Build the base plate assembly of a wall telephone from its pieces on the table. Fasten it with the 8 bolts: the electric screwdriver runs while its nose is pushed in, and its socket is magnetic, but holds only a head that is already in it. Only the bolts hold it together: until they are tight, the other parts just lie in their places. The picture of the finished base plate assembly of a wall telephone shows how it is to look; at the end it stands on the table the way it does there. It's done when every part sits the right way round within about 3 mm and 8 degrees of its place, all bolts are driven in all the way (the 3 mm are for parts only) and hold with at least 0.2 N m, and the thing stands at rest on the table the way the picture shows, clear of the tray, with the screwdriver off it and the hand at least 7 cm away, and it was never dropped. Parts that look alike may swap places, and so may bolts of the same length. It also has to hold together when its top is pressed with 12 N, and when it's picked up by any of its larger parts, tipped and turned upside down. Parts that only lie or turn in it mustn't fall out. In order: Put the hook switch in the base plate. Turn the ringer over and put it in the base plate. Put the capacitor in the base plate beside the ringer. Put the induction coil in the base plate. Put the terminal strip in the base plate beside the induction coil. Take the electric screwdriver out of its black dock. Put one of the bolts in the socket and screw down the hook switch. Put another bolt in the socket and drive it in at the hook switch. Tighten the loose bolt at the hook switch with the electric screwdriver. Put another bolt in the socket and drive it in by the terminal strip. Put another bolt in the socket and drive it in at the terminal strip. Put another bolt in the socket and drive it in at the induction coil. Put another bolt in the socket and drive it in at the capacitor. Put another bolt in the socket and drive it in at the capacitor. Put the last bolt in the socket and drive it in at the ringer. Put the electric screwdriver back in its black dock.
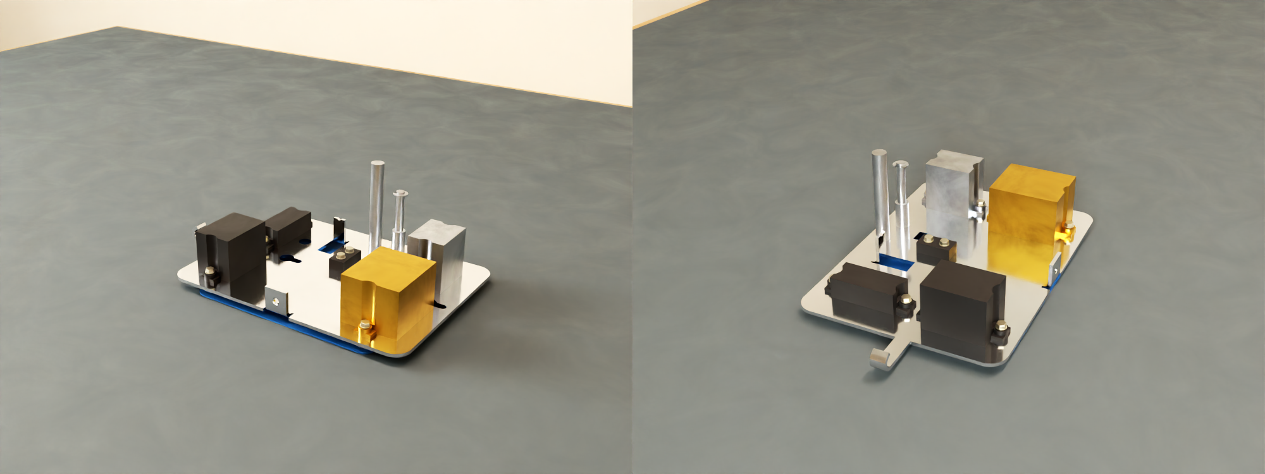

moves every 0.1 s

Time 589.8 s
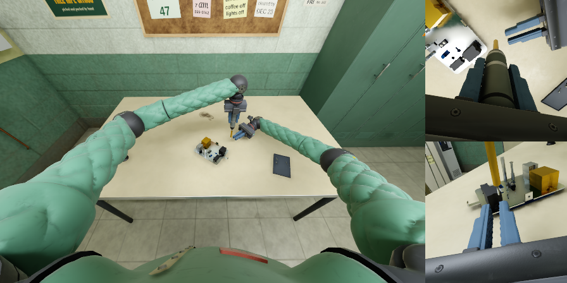C548 R534667404420514442441495580011e624619324 L525630402500600500600500501030e411594353 E499547

R536503483524497490500e534480489 L483504480501500500500
R538505477530495488500 L480513475
R540505473532492487497 L481516478
R542505472532490486500 L486515484500500500500
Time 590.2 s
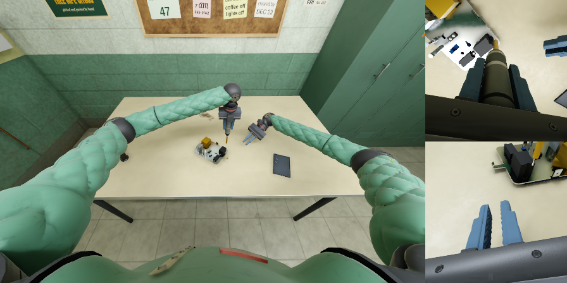C548 R548669396428546448433476571014e644609315 L518635395500600501600500501030e401599349 E499547

R544505472532488484500e541470474 L492510491
R545506473531487484500 L496506496
R544506474529485483500
R544506474528484482500
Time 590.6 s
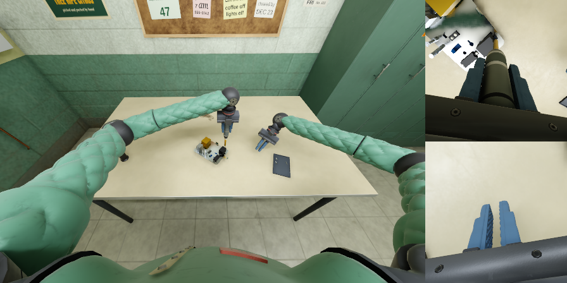C548 R569672384455584468413468539011e662596301 L516639393500600501600500501030e399601348 E499547

R543503476526483481500
R544502475524482480500e523476475
R542501476521482479500
R537500479518483480500
